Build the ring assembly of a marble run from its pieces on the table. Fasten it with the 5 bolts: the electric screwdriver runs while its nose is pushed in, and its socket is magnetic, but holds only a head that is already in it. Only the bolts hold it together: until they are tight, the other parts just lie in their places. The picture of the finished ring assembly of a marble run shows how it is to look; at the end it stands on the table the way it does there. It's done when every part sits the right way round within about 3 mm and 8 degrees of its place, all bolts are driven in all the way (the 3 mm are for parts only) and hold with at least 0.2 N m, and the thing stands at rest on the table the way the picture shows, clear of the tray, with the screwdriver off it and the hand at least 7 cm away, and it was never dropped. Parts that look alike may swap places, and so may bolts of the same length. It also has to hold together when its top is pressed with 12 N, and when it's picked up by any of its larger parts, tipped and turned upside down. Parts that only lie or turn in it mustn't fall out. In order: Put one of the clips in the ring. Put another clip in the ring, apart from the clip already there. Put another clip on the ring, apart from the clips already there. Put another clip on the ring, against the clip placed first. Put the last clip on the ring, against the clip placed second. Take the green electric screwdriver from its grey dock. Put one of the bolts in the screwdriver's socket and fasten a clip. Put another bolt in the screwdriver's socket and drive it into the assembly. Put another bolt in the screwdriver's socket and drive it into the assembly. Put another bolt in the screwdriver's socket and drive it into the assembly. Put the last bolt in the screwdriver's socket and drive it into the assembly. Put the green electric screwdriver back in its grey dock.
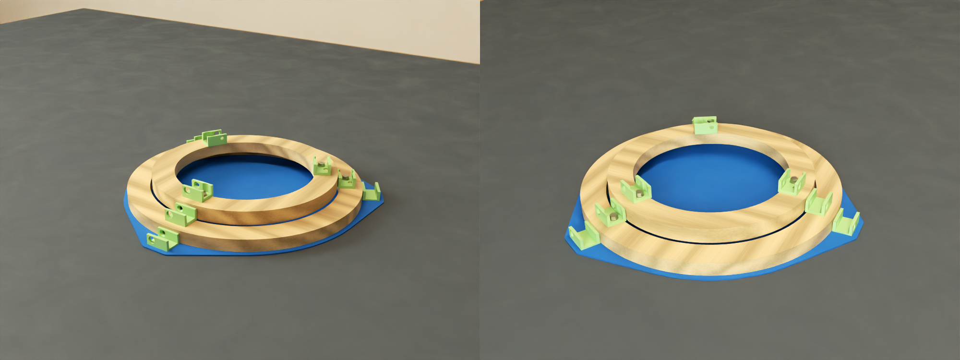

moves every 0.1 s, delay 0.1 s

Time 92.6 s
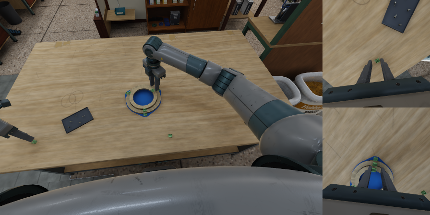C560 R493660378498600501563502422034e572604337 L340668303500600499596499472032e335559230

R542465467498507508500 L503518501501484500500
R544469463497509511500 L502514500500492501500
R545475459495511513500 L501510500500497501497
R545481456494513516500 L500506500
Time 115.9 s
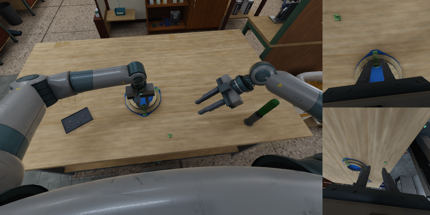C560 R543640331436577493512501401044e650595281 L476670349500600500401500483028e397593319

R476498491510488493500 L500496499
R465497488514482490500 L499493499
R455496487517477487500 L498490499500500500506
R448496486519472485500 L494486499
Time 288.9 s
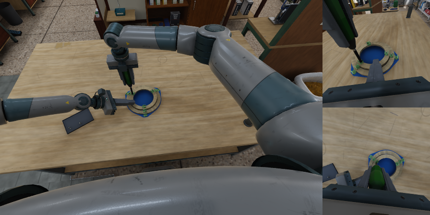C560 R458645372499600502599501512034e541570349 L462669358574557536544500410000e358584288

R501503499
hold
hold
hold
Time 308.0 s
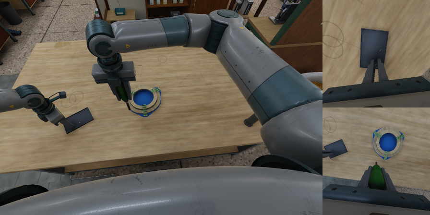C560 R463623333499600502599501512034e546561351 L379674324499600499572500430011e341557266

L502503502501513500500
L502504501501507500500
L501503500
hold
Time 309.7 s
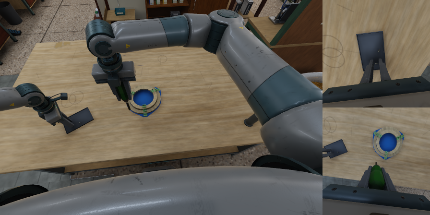C560 R463623333499600502599501512034e546561351 L380673325500600500561500421019e341557266

L501495497500474500500
L501496497500466501500
L501497497500460501500
L501498496500457500500e500501500
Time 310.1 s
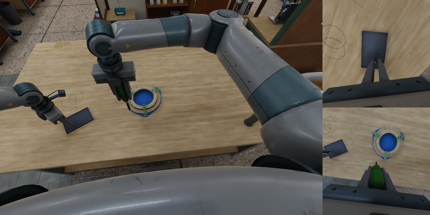C560 R463623333499600502599501512034e546561351 L380671324499600500582501442013e341558265

L501498496500456500500
L501498496500456500500
L501498495500456500500
L501499495500456500500
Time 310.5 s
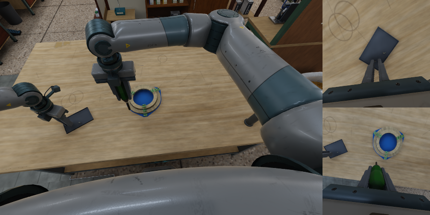C560 R463622333499600502599501512034e546561351 L380671323499600500600501495013e340558263

L501499495500456500500
L501498496500457500500e500501499
L501498496500461500500
L501498497500469500500
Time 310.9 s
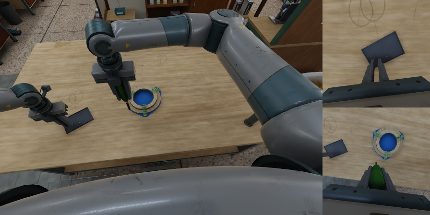C560 R463622333499600502599501512034e546561351 L380671322499600499592501538013e340559262

L501499498500478500500
hold
hold
hold
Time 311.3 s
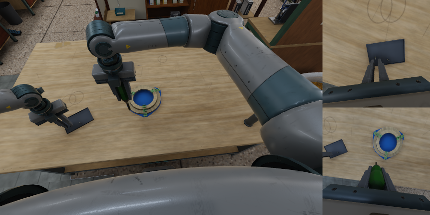C560 R463623333499600502599501512034e546562351 L380672322500600499580501559013e340560261

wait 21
L501500499500499501503
L501503499
L501506499500498500497
L500507499501498500500
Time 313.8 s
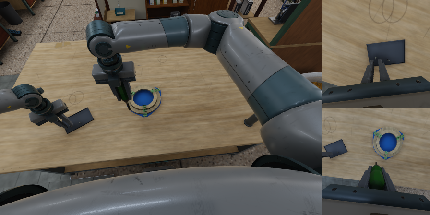C560 R463623333499600502599501512034e546562351 L380672322499600499580501560016e340560262

L500507499501498500500
L500506499
L501505498
L501505499
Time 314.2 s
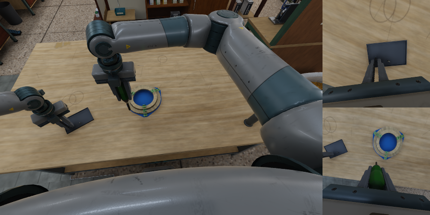C560 R463623333499600502599501512034e546562351 L380675322499600500579501562011e340561262

L501504499
L501503499
hold
L501501499
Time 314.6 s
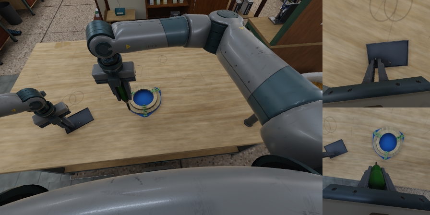C560 R463623333499600502599501512034e546562351 L379677321499600500579501562011e340562263

L501501499500500500503
L501501499500500500503
L501501499500500500497
L502501499500500500493
hold
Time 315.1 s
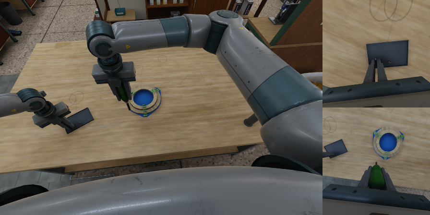C560 R463623333499600502599501512034e546562351 L380677322500600500579500562004e340562263

L501501498500500501495
hold
L500501498
hold
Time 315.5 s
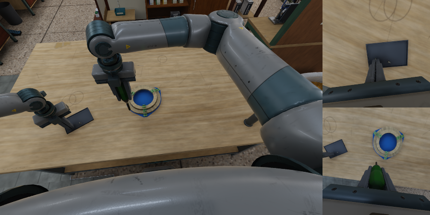C560 R463623333499600502599501512034e546562351 L380677322499600500579501562002e340562263

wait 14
L500499498
L500497498
L502493499500501499500
L505487500500503498500
L510483501501507495500
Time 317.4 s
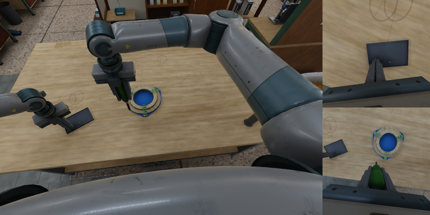C560 R463623333499600502599501512034e546562350 L380675321500600500579500561002e340561262

L515482502502512492500
L523484502503518488500
L530487504505523484500
L536490504507528481500e499498498
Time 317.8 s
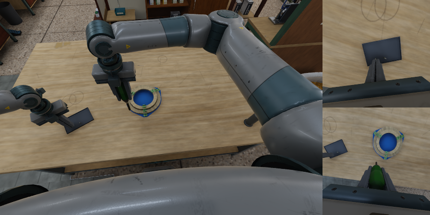C560 R463623333499600502599501512034e546562351 L386670322512599501588489546002e339560259

Re499498500 L540493505509530479500
L543494506512531479500
L543494507514531479500
L543494506516531479500
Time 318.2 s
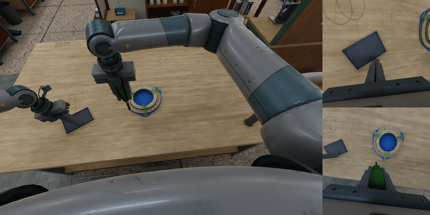C560 R463623333499600502599501512034e546561351 L400669324536593504593464511002e339560259

L543493506518530479500
L543492505521529479500
L544491505523528479500
L543490505524526479500
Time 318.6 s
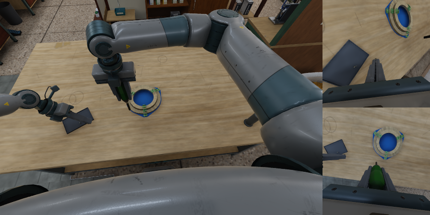C560 R463623333499600502599501512034e546561351 L412667326556582506581447476002e340565259

L542490505526525480500
L540490504527523480500
L539491503529521480500
L539491503530519480500
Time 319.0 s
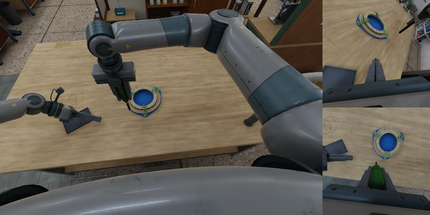C560 R463623333499600502599501512034e546561351 L427664328578562509552444436002e342575259

L540490504532518480500
L539489506533516480500
L539489506534514480500
L538489506533511481500
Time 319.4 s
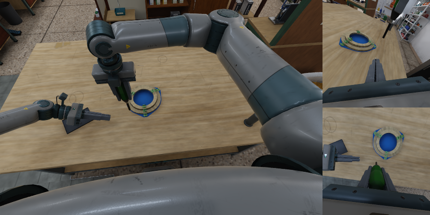C560 R463623333499600502599501512034e546561351 L438661330590542510528460413002e346588259

L537490505532509483500
L536490504528506485500
L535491504523504488500
L531492504516503492500
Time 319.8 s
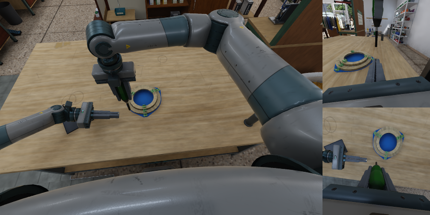C560 R463623333499600502599501512034e546561351 L450658332597520511514489402002e353602259

L526494503510502495500
L520495502
L514496502502500499500
hold
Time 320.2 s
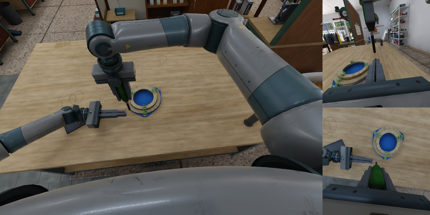C560 R463623333499600502599501512034e546561351 L459656333599512511511500401002e356607260

L504498500
hold
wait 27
R499498499
R495498499
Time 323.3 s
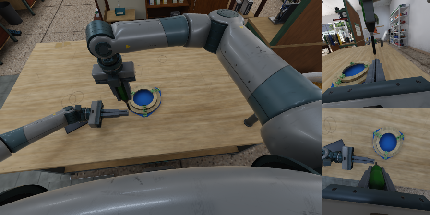C560 R463623333499600502599501512034e546561351 L460656334599512511512500401002e357607260

R493499499
R492501498
R494501498
R496501498
